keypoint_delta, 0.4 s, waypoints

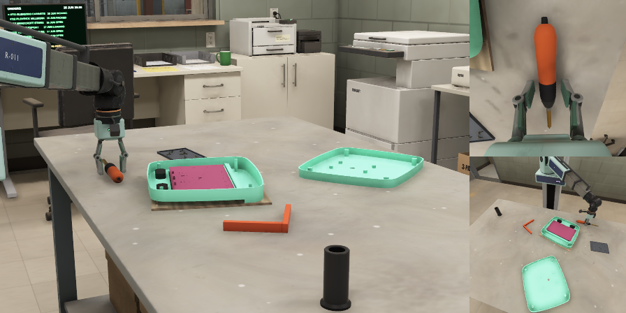R -335 451 1767, 0 100 0, -93 0 -36, 48. Base. Camera 473, 0 23 97, 100 1 0

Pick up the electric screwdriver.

R499502499464499487539500516 B500500500
